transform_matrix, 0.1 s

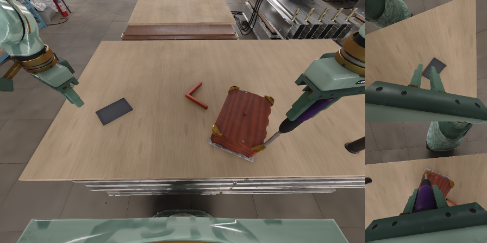R 352 -262 291, 0 -1 -100, -15 99 0, 34. L 450 319 223, 0 0 -100, 50 87 0, 20. Base. Head 0 56. Camera 163 0 539, 56 0 -83, 0 -100 0
right matrix: -0.988 -0.152 -0.002 0.352 -0.152 0.988 -0.005 -0.262 0.002 -0.005 -1.000 0.291; gripper: 0.034
left matrix: -0.866 0.500 -0.001 0.450 0.500 0.866 -0.001 0.319 0.000 -0.002 -1.000 0.223; gripper: 0.020
base: 0.000 0.000 0.000
head: 0.001 0.978

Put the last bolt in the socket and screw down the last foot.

right matrix: -0.988 -0.152 -0.001 0.353 -0.152 0.988 -0.005 -0.261 0.002 -0.005 -1.000 0.287; gripper: 0.024
left matrix: -0.866 0.500 -0.001 0.450 0.500 0.866 -0.001 0.319 0.000 -0.002 -1.000 0.222
head: 0.003 0.976
